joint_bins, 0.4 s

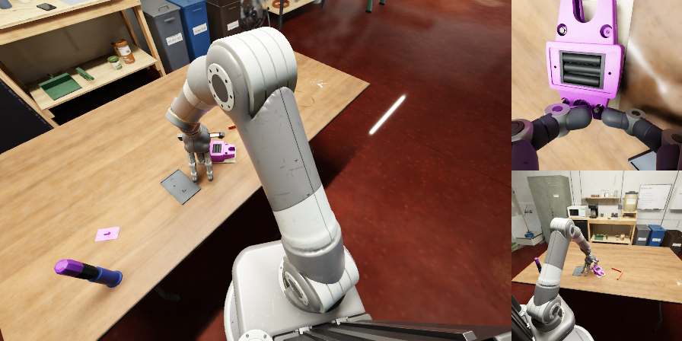R joints -23 32 7 104 -35 39 -132, 608 245 53, 27 -5 -96, -95 16 -28, 10, tips 0 -18 158, 30 119 162, 0 15 160, -30 124 158. Torso joints 640. Base. Camera 10 143 738, 56 -11 -82, -19 -98 0

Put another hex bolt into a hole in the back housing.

137 141 139 89 132 194 82 40 128 124 128 128 129 127 128 132 128 128 129 127 128 128 128 128
